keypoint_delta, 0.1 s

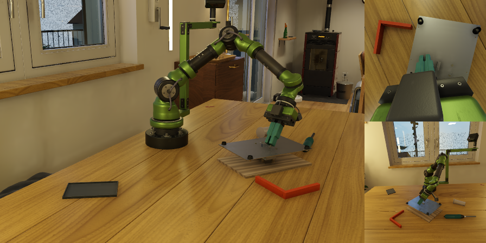R 295 394 1235, -39 82 -42, -74 0 68, 4. Camera 1244, 0 26 97, 100 -1 0

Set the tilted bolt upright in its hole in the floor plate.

R499488500499501503505501497
